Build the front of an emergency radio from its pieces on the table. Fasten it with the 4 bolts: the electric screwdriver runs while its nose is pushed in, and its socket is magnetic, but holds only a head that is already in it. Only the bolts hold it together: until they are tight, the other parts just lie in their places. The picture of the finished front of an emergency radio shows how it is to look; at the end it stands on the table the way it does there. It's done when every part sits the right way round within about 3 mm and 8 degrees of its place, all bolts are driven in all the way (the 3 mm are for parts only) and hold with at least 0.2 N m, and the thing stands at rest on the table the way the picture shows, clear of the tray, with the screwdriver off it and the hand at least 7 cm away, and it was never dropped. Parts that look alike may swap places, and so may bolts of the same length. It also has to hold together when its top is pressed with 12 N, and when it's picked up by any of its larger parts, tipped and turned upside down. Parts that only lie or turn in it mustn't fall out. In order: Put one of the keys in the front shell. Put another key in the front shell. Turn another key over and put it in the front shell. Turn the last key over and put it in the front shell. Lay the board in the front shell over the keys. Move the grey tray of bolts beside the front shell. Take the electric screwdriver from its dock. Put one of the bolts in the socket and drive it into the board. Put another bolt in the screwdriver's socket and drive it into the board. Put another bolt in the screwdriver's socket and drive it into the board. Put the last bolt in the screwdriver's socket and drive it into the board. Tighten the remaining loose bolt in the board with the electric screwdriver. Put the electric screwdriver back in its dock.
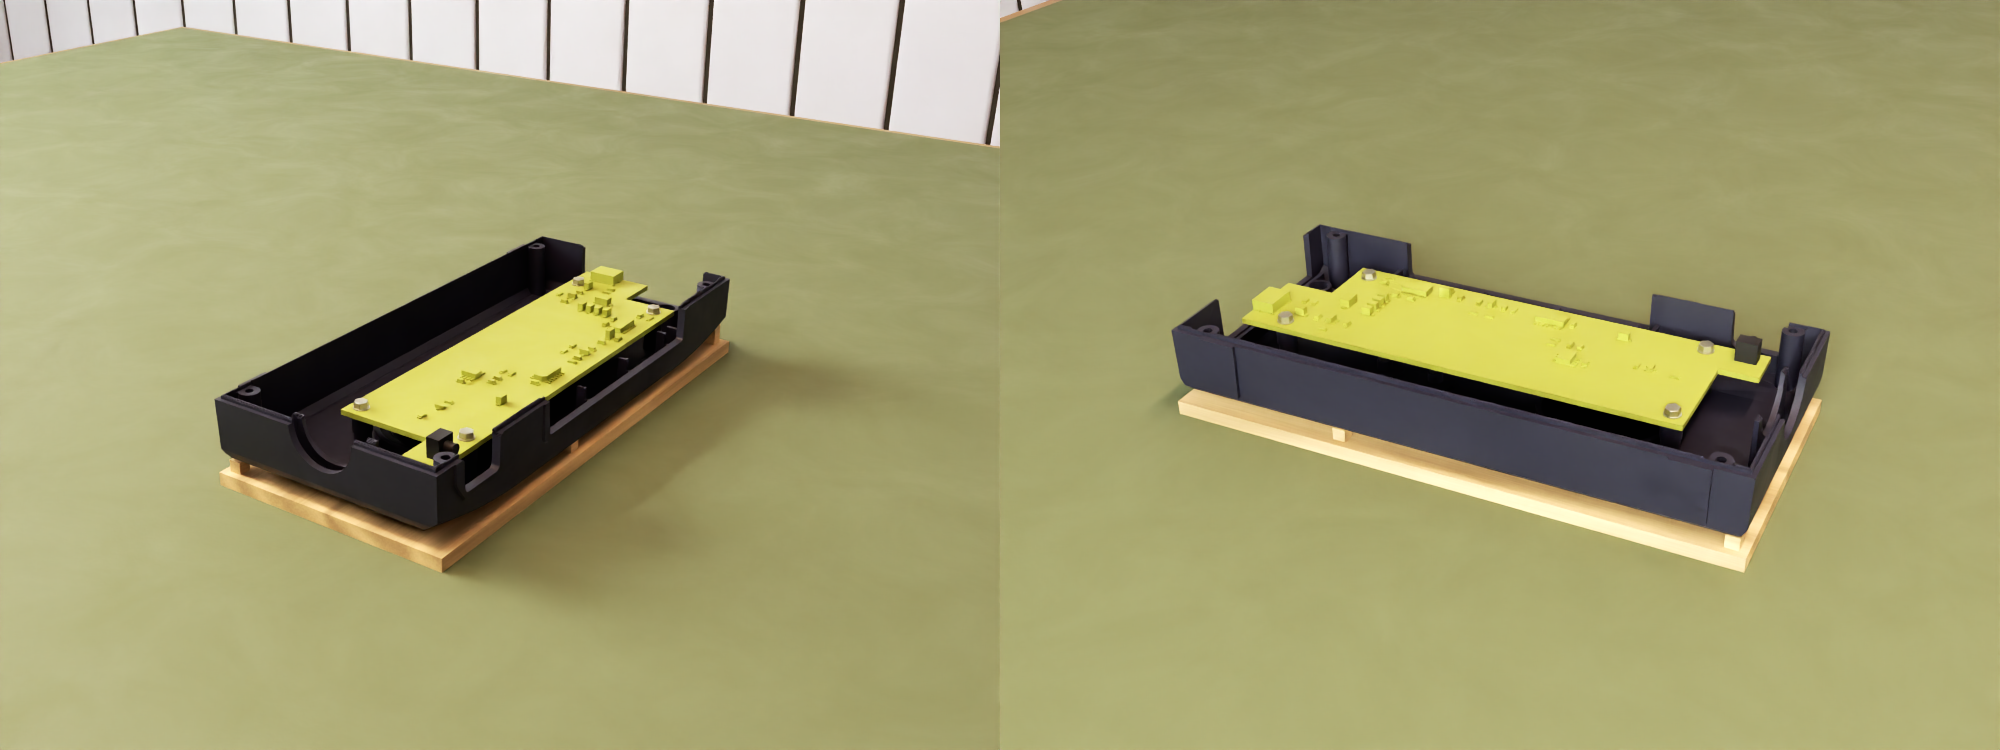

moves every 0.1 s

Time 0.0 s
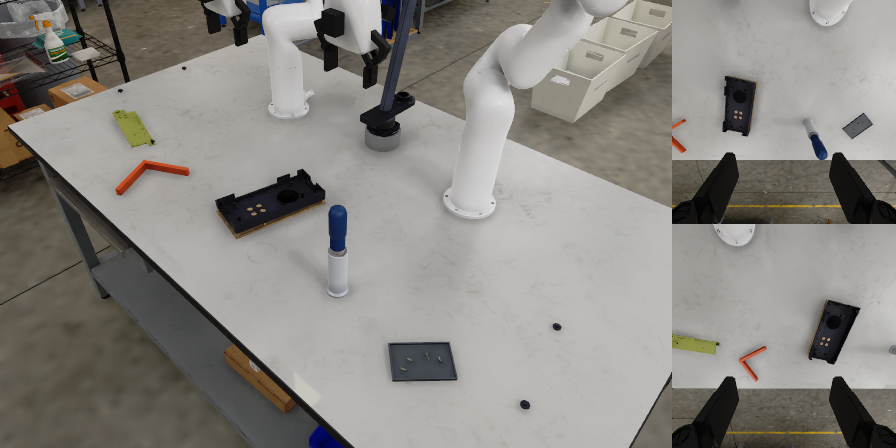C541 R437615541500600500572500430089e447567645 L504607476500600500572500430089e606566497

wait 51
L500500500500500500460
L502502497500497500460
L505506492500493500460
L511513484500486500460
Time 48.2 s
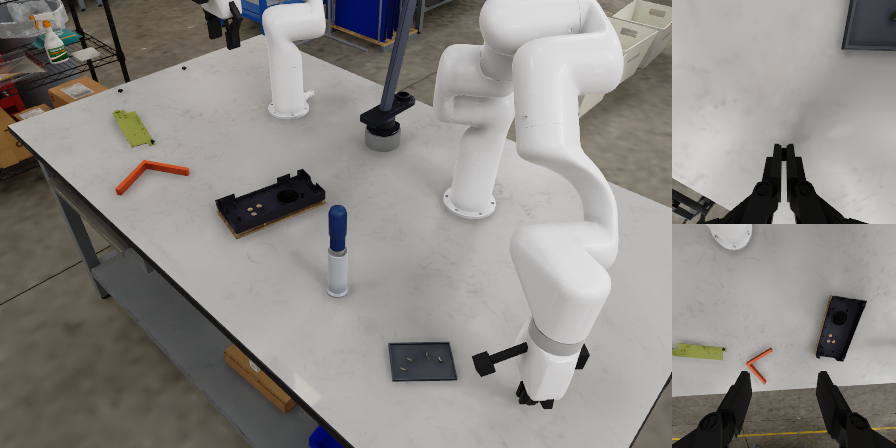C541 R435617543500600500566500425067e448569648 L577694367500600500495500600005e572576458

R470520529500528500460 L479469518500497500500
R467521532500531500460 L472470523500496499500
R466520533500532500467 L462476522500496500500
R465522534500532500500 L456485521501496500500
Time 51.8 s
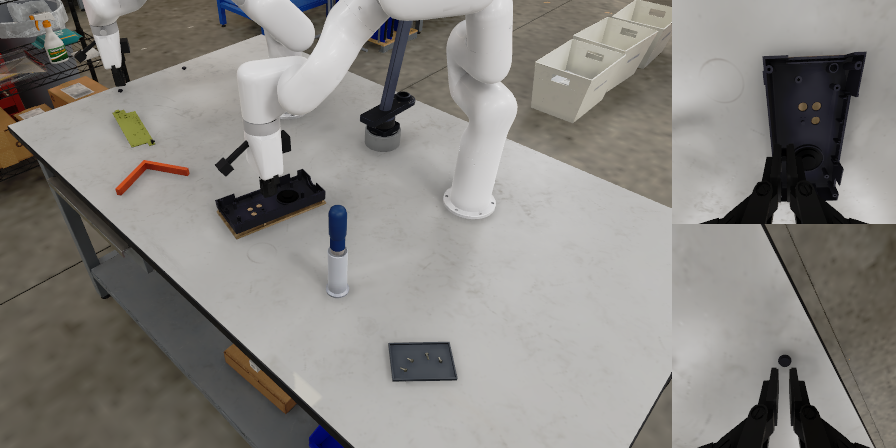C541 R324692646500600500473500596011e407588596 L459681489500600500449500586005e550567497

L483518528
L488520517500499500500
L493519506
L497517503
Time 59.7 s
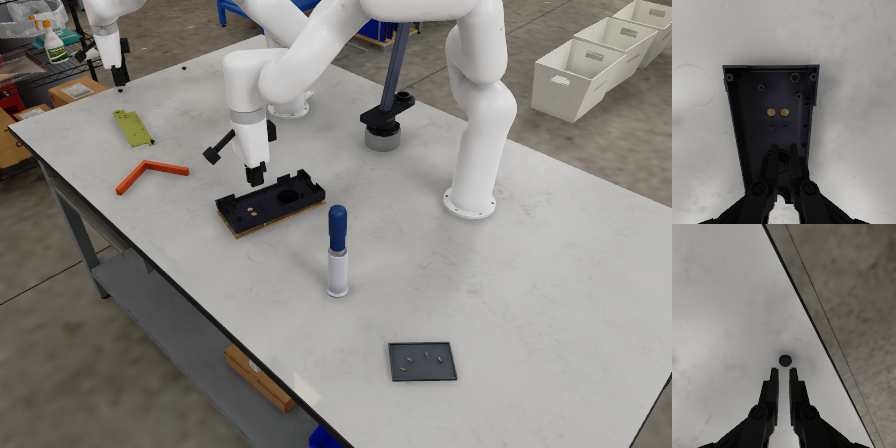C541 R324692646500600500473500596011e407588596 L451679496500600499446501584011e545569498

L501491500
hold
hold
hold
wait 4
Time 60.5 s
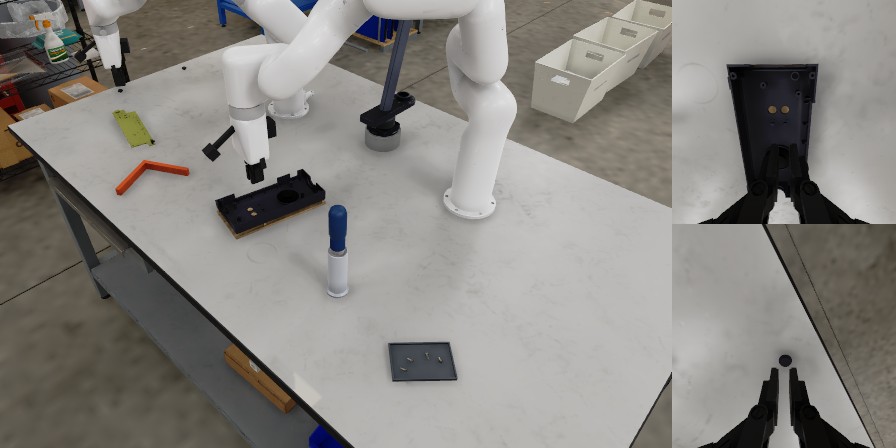C541 R324692646500600500473500596011e407588596 L451677496500600499446501584011e546569498

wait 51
R500500500500500500521
hold
hold
hold
hold
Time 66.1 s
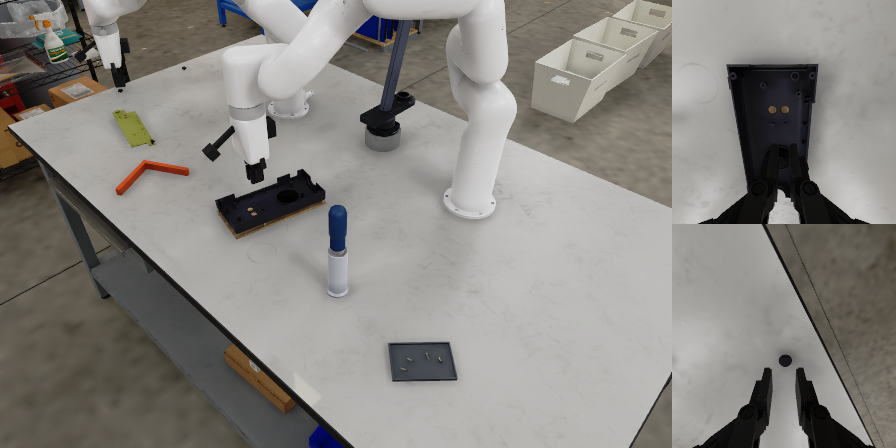C541 R324692646500600500473500596025e407588596 L451677496500600499446501584011e546569498

hold
hold
R499501500
R498503500
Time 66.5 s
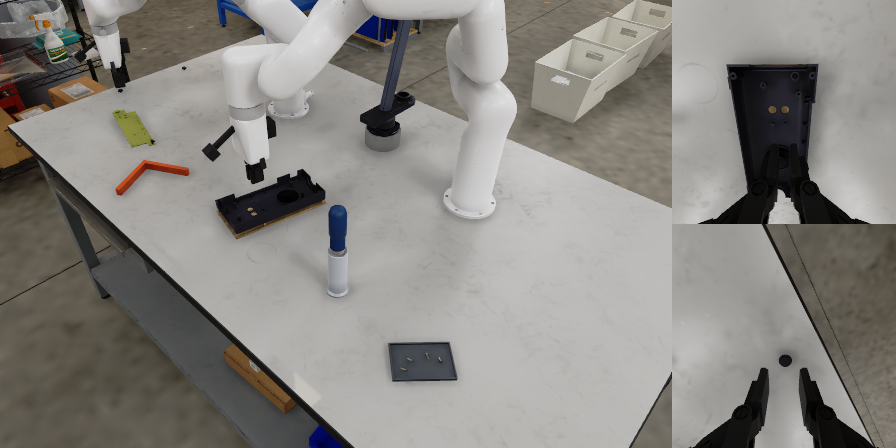C541 R323692646500600500473500596032e407588596 L451677496500600499446501584011e546569498

R497505499
R497505499
R497505500
R498505500
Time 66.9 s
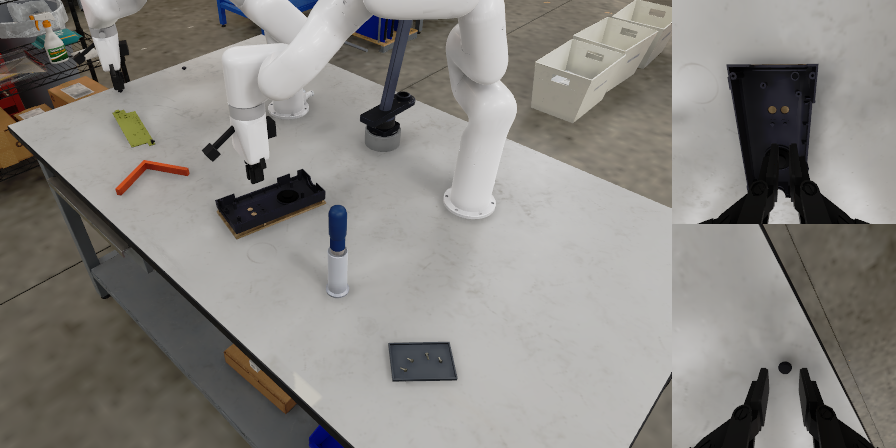C541 R322694645500600500473500596032e406590597 L451677496500600499446501584011e546569498

R498505500
R498505499
R499505501
R500506500
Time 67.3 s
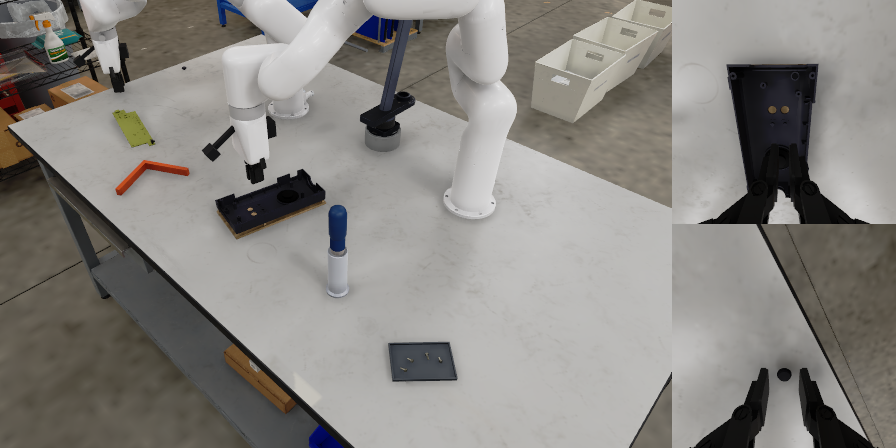C541 R322697645500600500473500596032e405591597 L451677496500600499446501584011e546569498

R500505500
R500505500
R500504500
R500503500
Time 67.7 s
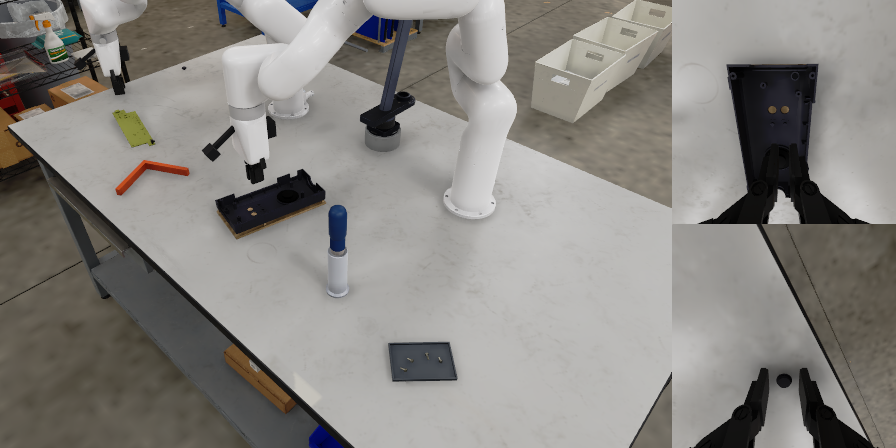C541 R322699645500600500473500596032e404592597 L451677496500600499446501584011e546569498

R500503500
R500504499
R500503500
R500500500
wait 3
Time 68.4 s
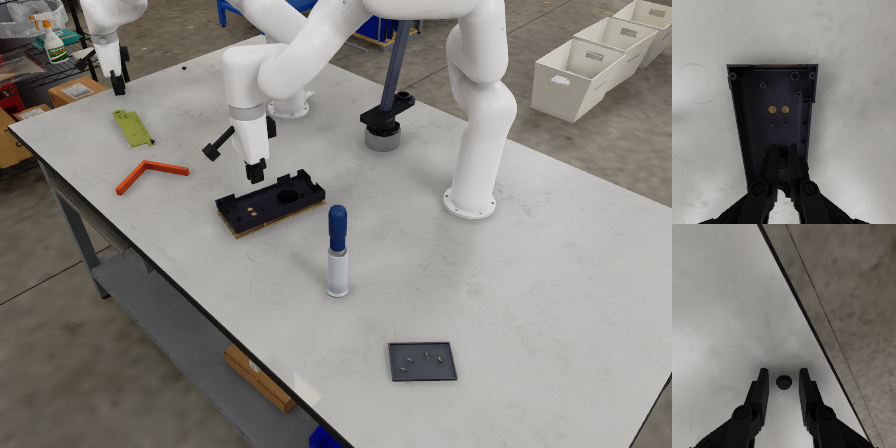C541 R322699645500600500473500596032e404592597 L451677496500600499446501584011e546569498

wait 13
R500499500500500500488
R499496500
R499494500
hold
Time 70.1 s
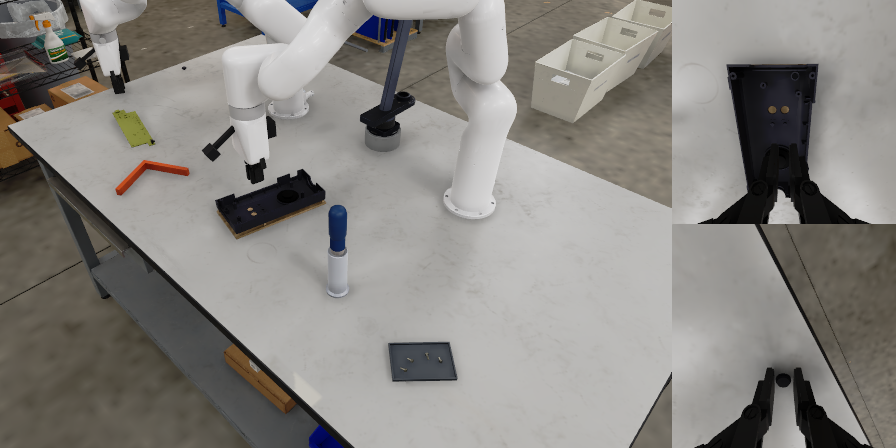C541 R321698646500600500473500596020e404591597 L451677496500600499446501584011e546569498

hold
hold
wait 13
R500500500500500500480
hold
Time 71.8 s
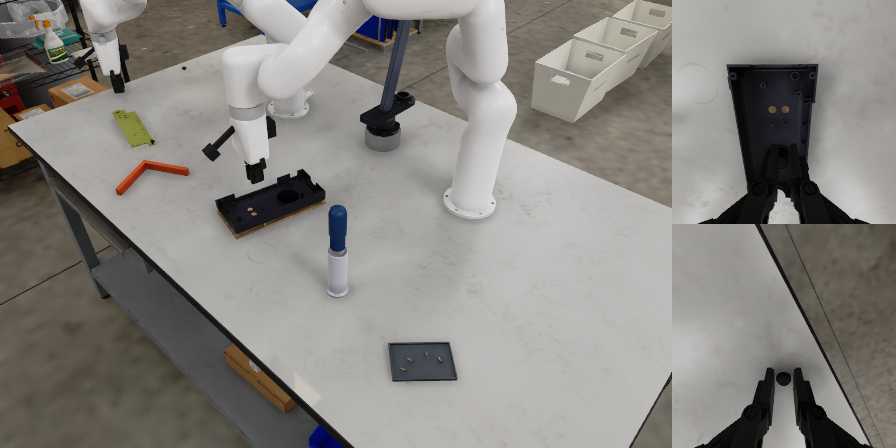C541 R321698645500600500473500596020e404591597 L451677496500600499446501584011e546569498

hold
hold
hold
hold
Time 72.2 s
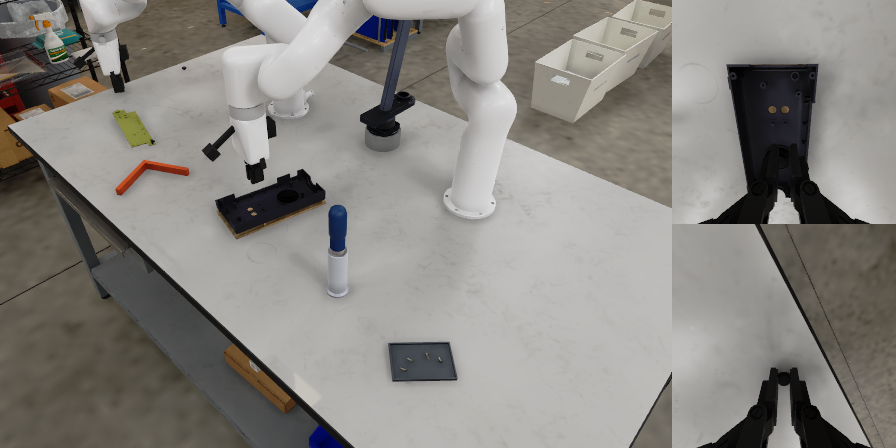C541 R321698645500600500473500596012e404591597 L451677496500600499446501584011e546569498

hold
hold
hold
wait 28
R500494500 L499499501502501503500
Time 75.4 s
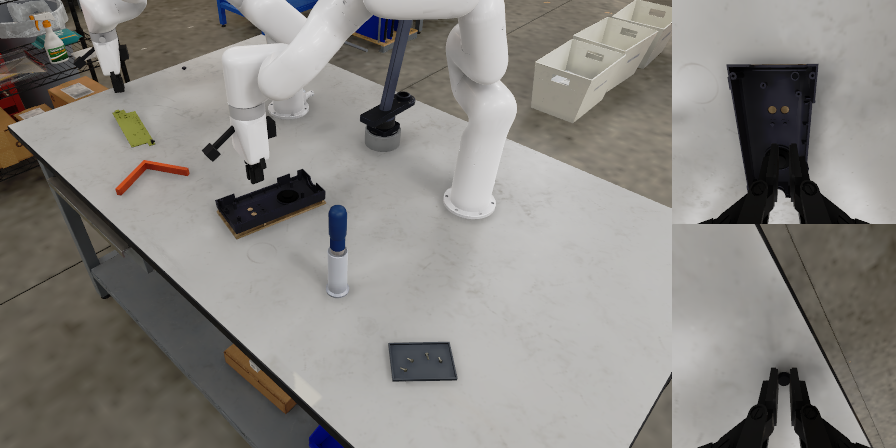C541 R321697645500600500473500596012e404591597 L451677497500600499447501585011e546569498

R501486499 L497498503506503506500
R503476496498498498500 L494495506511505511500
R507471492495495495500 L492494509515507515500
R511463485491491493500 L490492511517509520500
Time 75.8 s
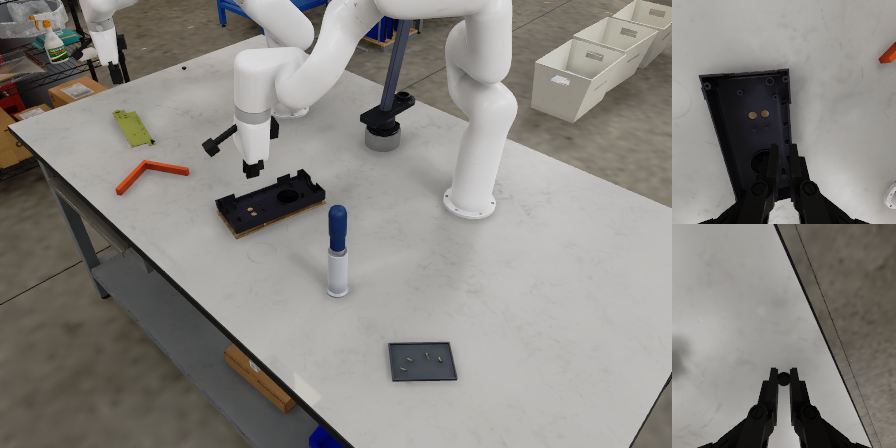C541 R323687643504600496468505595012e407587598 L448675500483597516456478587011e551567497

R517459479489488491500 L489491511519510523500
R523463472487486489500 L489491511519510525500
R528470466485486489500 L489491511518509526500
R531481462485486489500e510490504 L489491512517508526500
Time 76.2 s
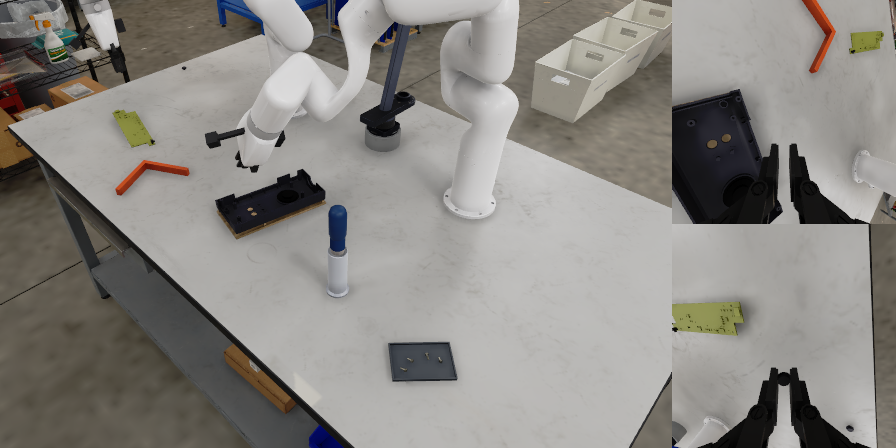C541 R334673631520596480453527584012e413580603 L444671504456579543482445582011e554566494

R532489461485487491500 L489491512517507526500
R534495457484488491500 L489491512516507527500
R535496457484489492500 L489489512516506529500
R535496456484488492500 L488489513516505530500
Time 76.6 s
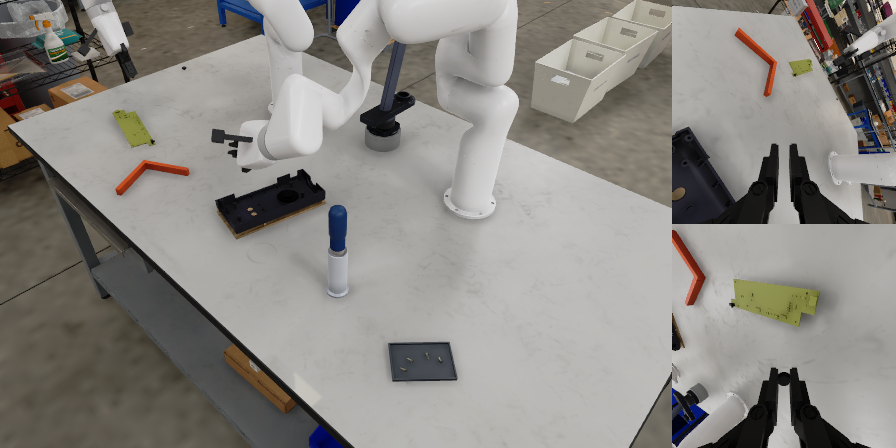C541 R348671614535587465444549567012e418576604 L439667509436545562514428568011e552568487

R535496456484488493500 L487489513516504529500
R535496457483489494500e508495499 L486489515514503528500e480522466
R536496456482490494500 L485490514513502526500
R534496457482490494500 L485493516510501519500
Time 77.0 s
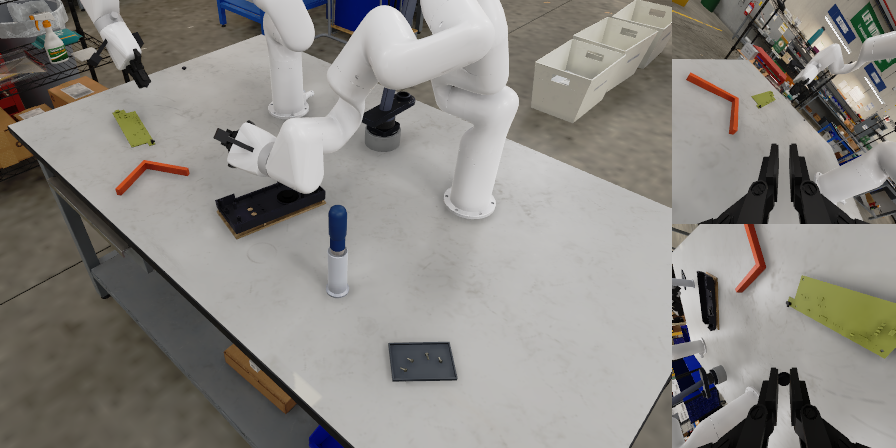C541 R361669598548575454441566546012e422573604 L434663514428511569542428555011e545576474

R534495458482491495500 L484496517506501510500
R535496456481491495500 L484498518503501505500
R534496456480492496500 L486499515
R533496458480493496500 L492501509
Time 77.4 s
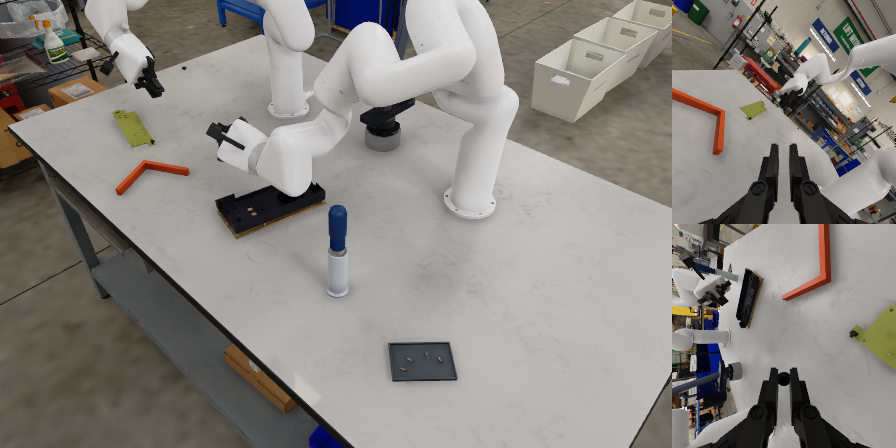C541 R377667578560555442442580516012e425572604 L427662521428500570550429551011e539581471

R533495459481494496500 L496499504
R534495458481494497500
R534495458480495498500
R534497459479496497500 L500500500
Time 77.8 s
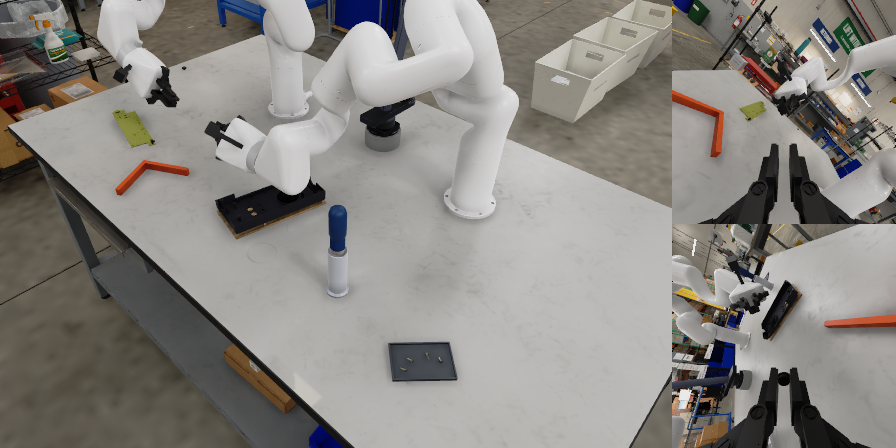C541 R391665561567535435445583488012e426571603 L427662522428500570549429551011e538582471

R533496459480496497500e498504489
R534496458480497497500
R534495458480498498500
R533497460480499498500
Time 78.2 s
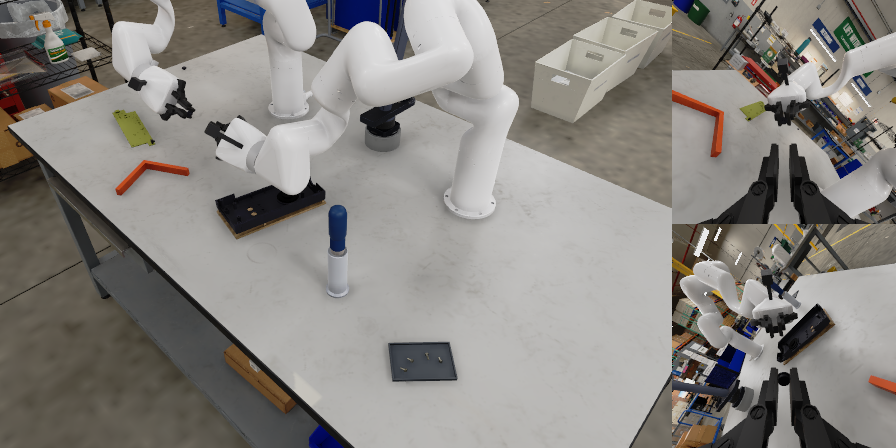C541 R406663544572513431450577462012e425572599 L427662522428500570549429551011e538582471

R531496463482499498500
R525497470487500499500
R523498475492500499500
R516499482
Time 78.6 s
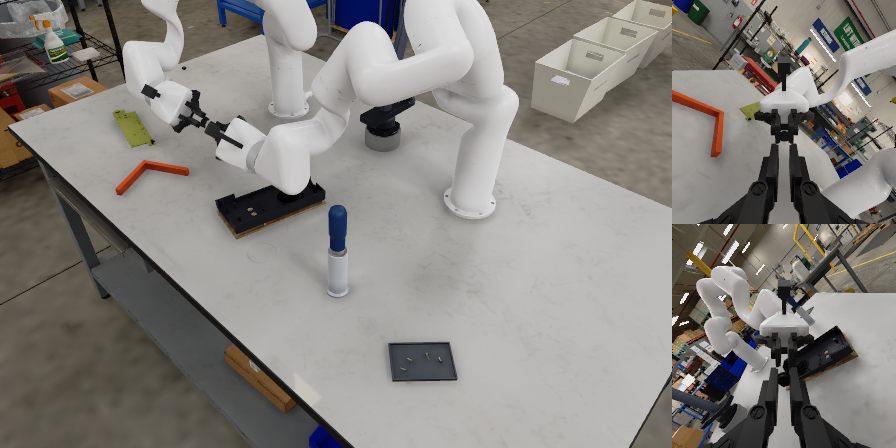C541 R416662532572500431451571449012e425574595 L427662522428500570549429551011e538582471

R513500487
R508500492
R505500496500500500500
hold
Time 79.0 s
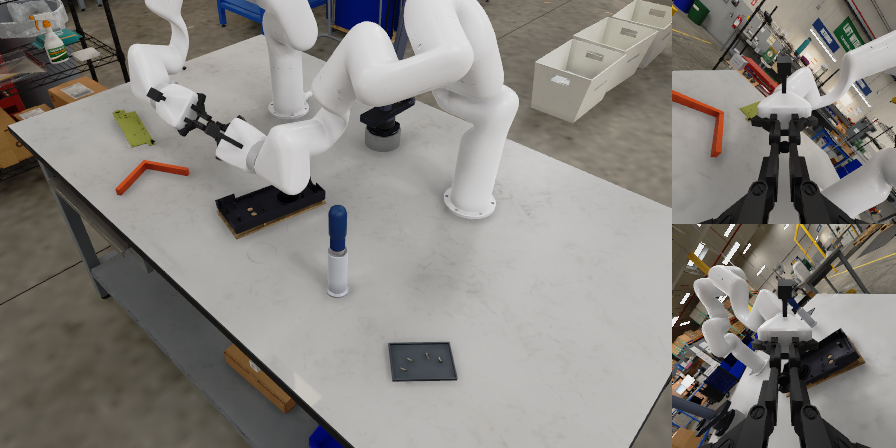C541 R420662529572500431451571449012e427573594 L427662522428500570549429551011e538582471

hold
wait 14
L499500502
L497500504
L497500505
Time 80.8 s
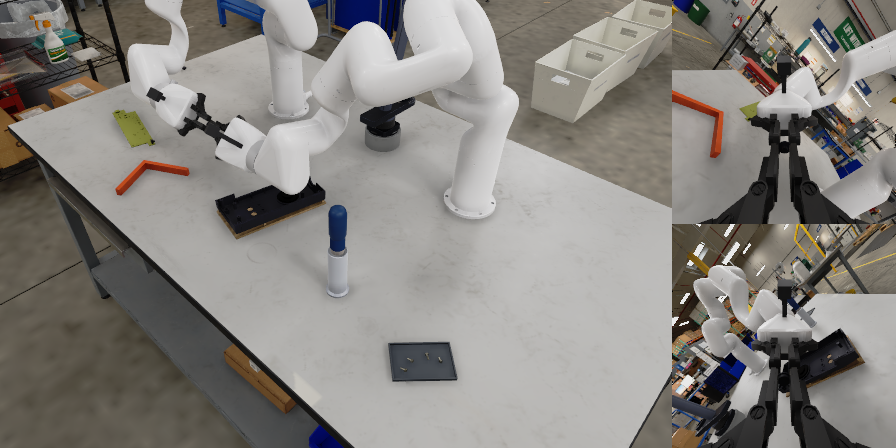C541 R419662529572500431451571449012e427573594 L426662523428500570549429551011e538582472

L497500504
L497500503
L497500504
L497500503
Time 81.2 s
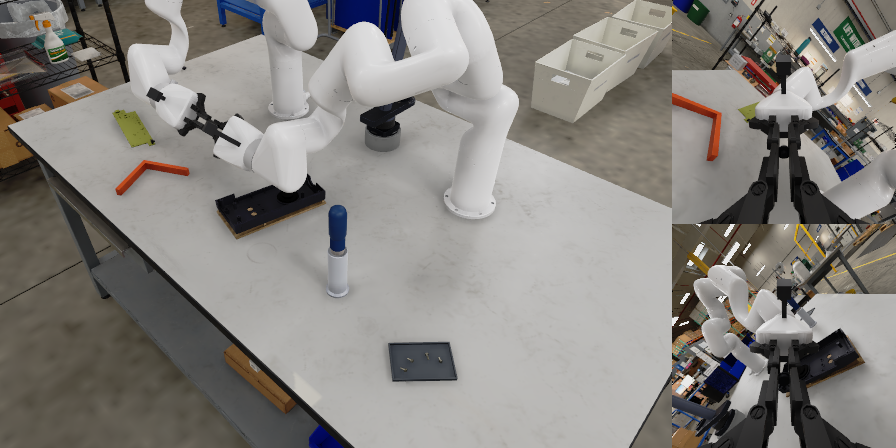C541 R419662529572500431451571449012e427573594 L425662524428500570549429551011e537582472

L498500503
L498500501
L498500502
R500500500 L500500500
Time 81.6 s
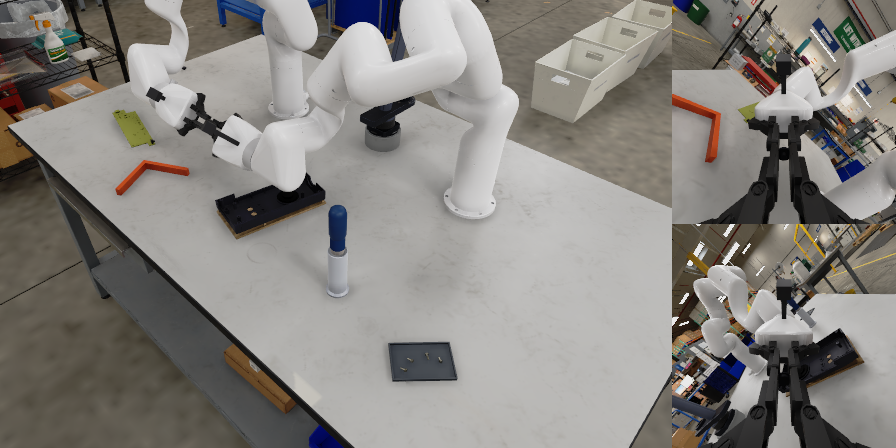C541 R419662529572500430451571449012e427573594 L424662525428500570549429551011e536583472

hold
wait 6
L500500500500500500489
hold
hold
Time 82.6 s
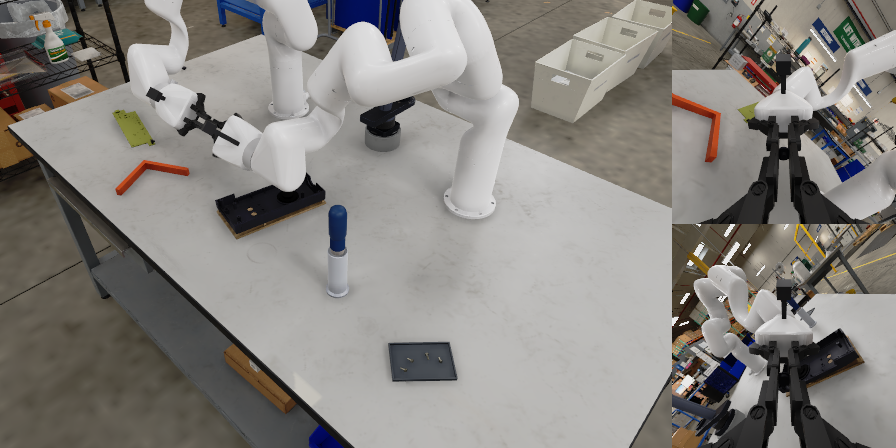C541 R419662529572500431451571449012e426573594 L424662525428500570549429551009e536583472

hold
hold
hold
hold
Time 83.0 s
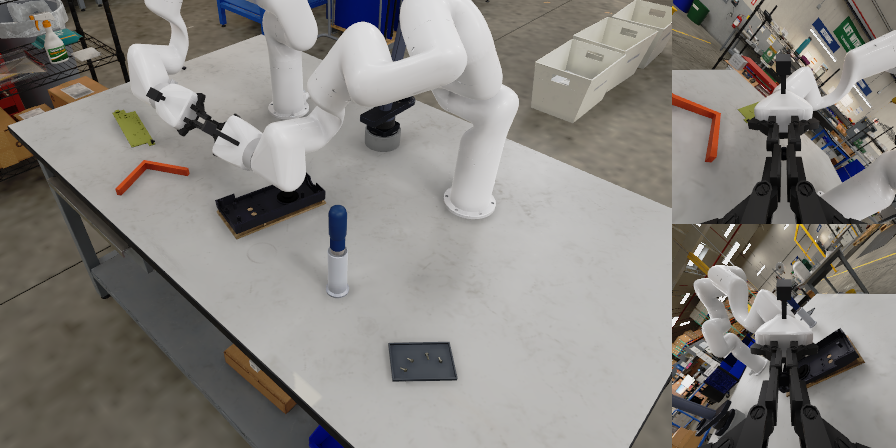C541 R419662529572500431451571449012e426573594 L424662525428500570549429551005e536583472

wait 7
R500500500500500500515
R500500500500500500510
hold
hold
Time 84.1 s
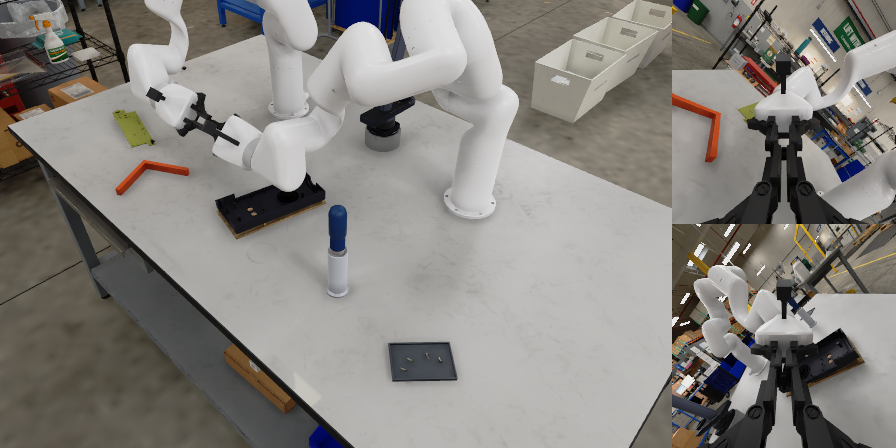C541 R419662529572500431451571449019e426573594 L424662525428500570549429551005e536583472

hold
hold
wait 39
R499500501 L500500499
R495500505 L505500495
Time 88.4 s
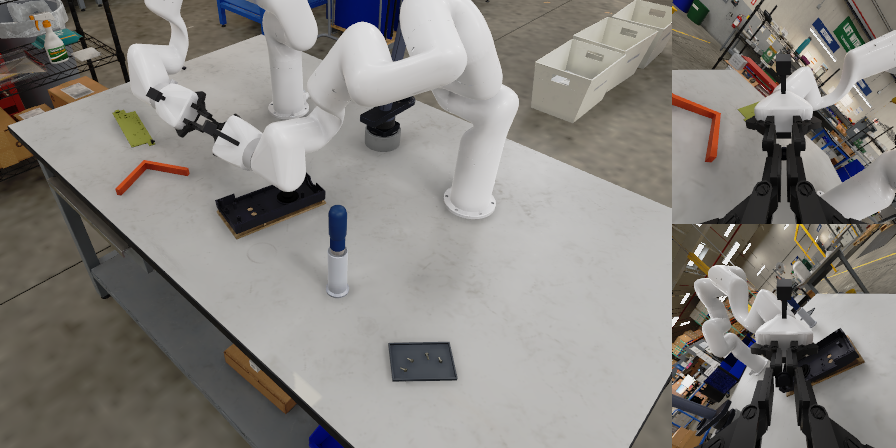C541 R419662530572500431451571449022e426573594 L424662525428500570549429551005e536583472

R490500510500500500489 L510501490499500499500
R484501516501500501500 L513505485496500492500
R481502521502500503500 L514508483493500484500
R474504528505500506500 L514512481489499478500
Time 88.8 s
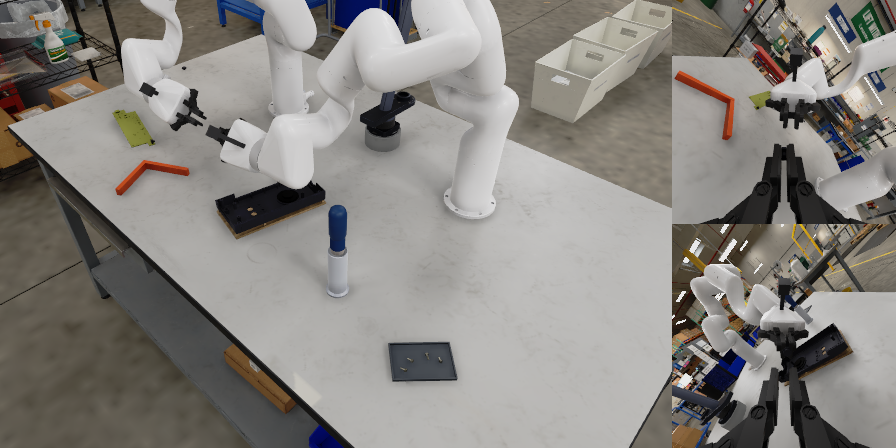C541 R412663537572503430449571451011e424574596 L430665518429515569538426556005e541578475

R470507534508500508500 L514516480486498473500
R466508538509500509500 L514516482485497471500
R466509539510500509500 L515515480484495471500
R465508539510499509500 L515516479484494471500
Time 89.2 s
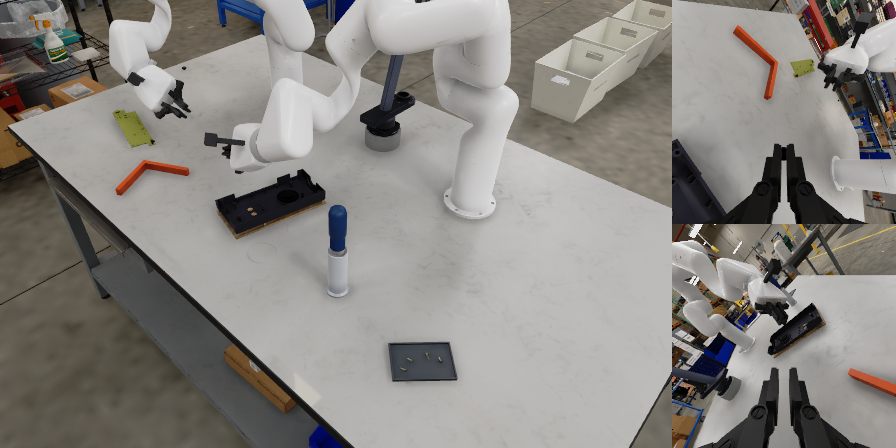C541 R398666552570521432440569460011e423573600 L437671510440555558505430571005e547570484

R465508540510499510500 L515516479483493472500
R466509540510500510500 L514515479483492473500
R466509540509500510500 L514514479482491473500
R466509540510499510500e493504502 L515514479481491474500
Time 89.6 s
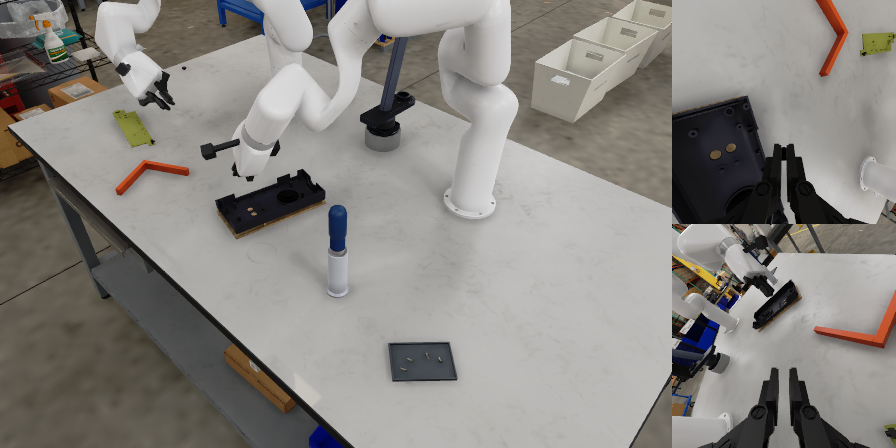C541 R383670569565540436430565469011e421574603 L443678501463586536472453584005e549568491

R468508541510499510500 L516513480481491475500
R470508543510500510500 L516513479481490476500
R474508546510500510500 L515514479481490478500
R477507547510500510500 L513517482484492482500
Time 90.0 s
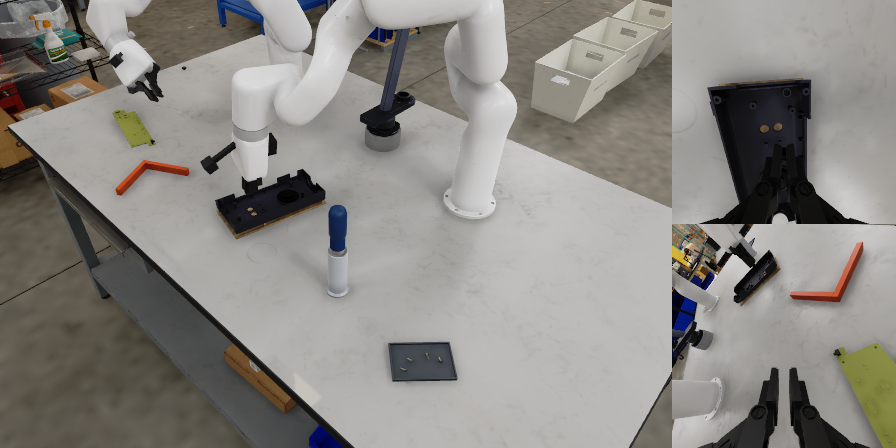C541 R371673587559558443421557477011e418575605 L449683493490599509450488586005e546569496

R480507550511500510500 L510519487487494486500
R485506551511500510500 L507519493493496492500
R489505551511499511500e506495504 L503516499
R494504552510500511500 L500510500
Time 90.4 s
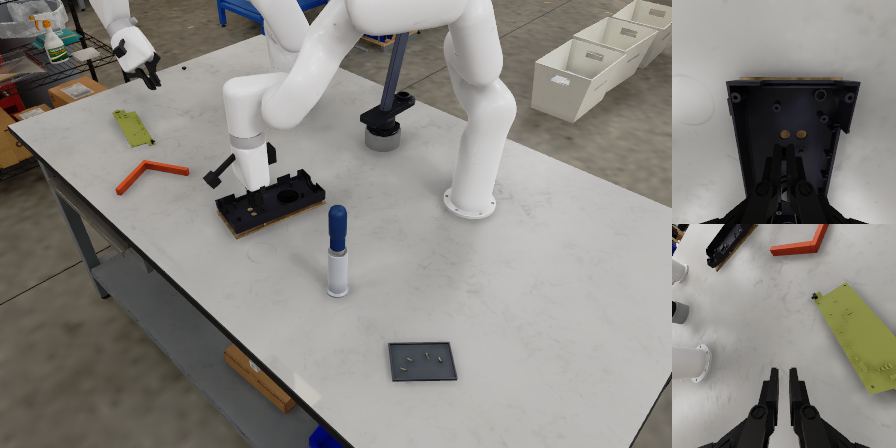C541 R365676609548574453413548486011e419574608 L451690490500600500446500584005e540572497

R498504550510500510500 L500505501
R501504552510500510500
R503503552511499510500
R505503553511500510500
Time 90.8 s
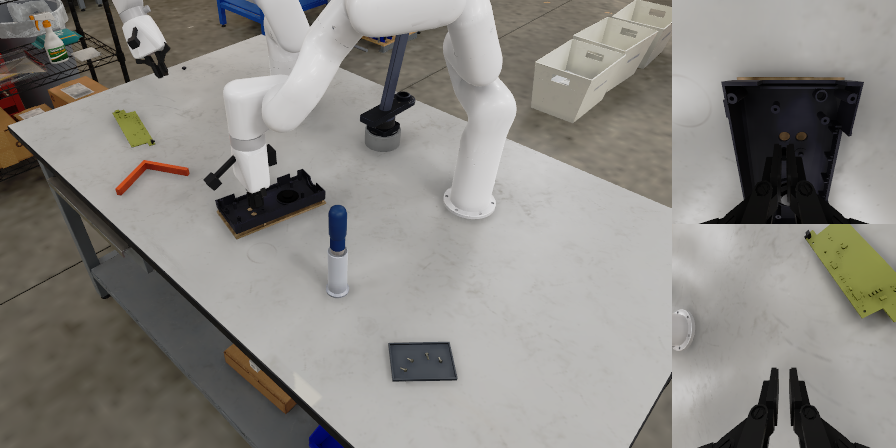C541 R365677631537586464407536492011e424571611 L451691490500600500446500584005e539573497

R504504551510500510500
R505504554510500509500
R505503554510499510500
R504503552510499510500
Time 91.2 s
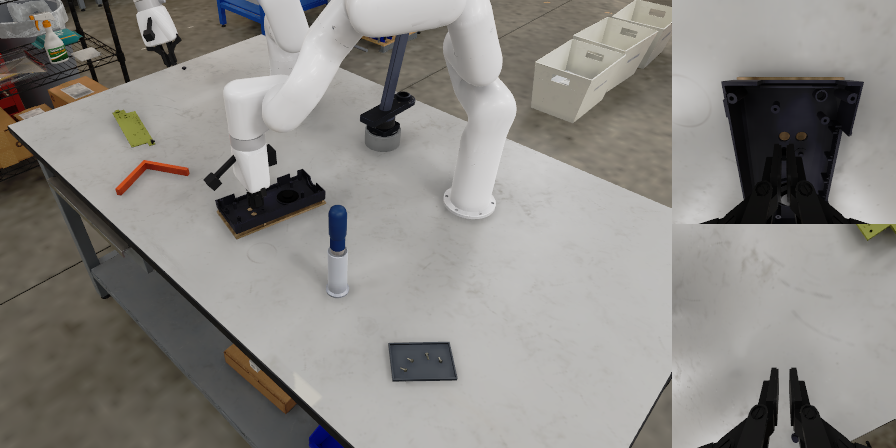C541 R367679653524594476403523495011e428568615 L451691490500600500446500584005e539573497

R505504552510500510500
R503505552510500510500e501499504
R502506553510500510500
R499511551510500510500
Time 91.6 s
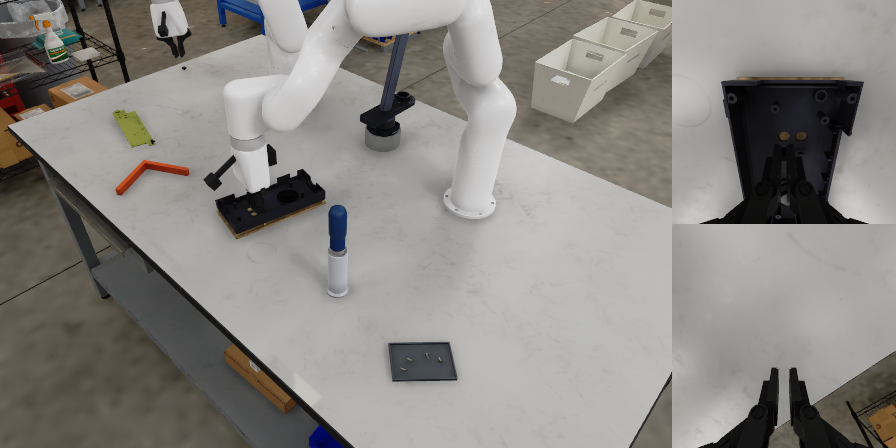C541 R367681675510599489401510498011e429568618 L451691490500600500446500584005e539573497

R495514546510501509500
R493519535508500507500
R493521524506500506500
R496521513
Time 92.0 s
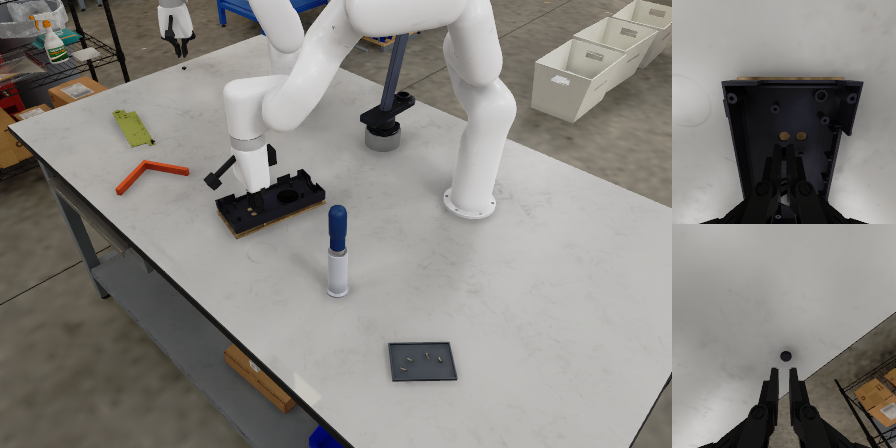C541 R365687688501600498400501499011e422572620 L451691490500600500446500584005e539573497

R498518504
R498510499
R499504499501500501500
hold
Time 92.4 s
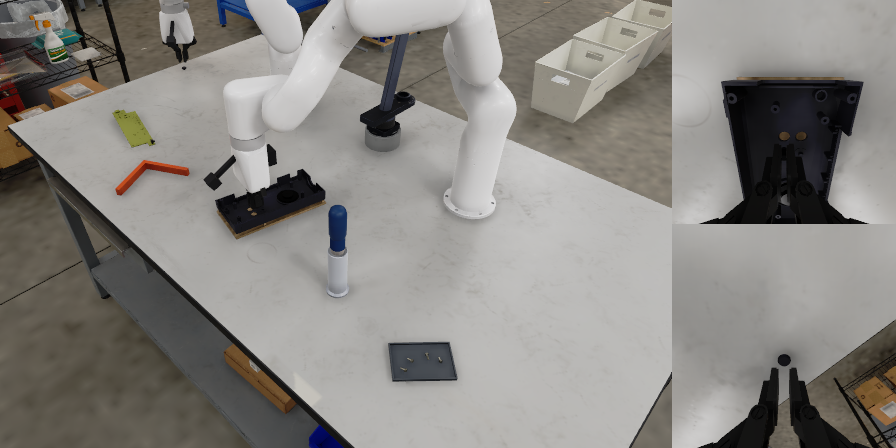C541 R365692690500600500400500499011e419574621 L451691490500600500446500584005e539573497

hold
hold
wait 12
L498503499
L495507498500500499500
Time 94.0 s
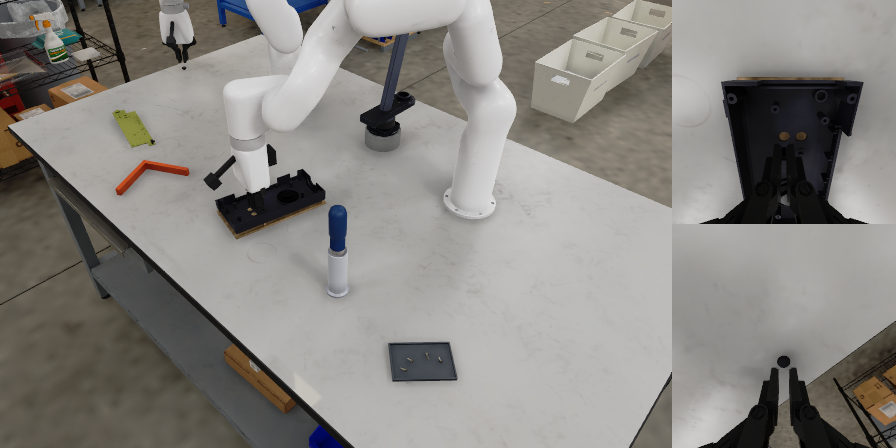C541 R364692689500600500400500499011e419573621 L451691490500600500446500584005e539573497

L496509497
L497508497
hold
hold
